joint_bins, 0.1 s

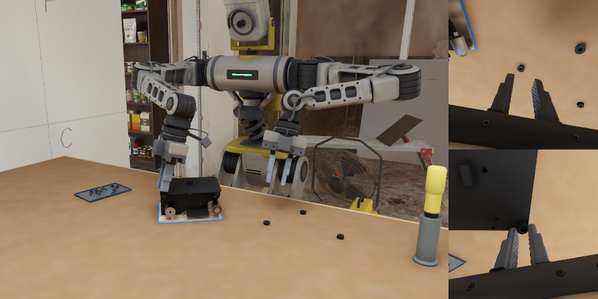R joints 89 2 -102 65 -101 80 -80, 541 -2 99, 22 -14 -97, 58 82 1, 16. L joints 88 71 -101 133 66 -70 -90, 374 239 107, 30 -7 -95, -36 91 -18, 28. Torso joints 369. Base. Camera 1280 602 418, -84 -48 -23, -50 87 0

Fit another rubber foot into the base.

128 128 128 128 128 128 128 26 129 123 126 121 146 114 105 64 128 128 128 128
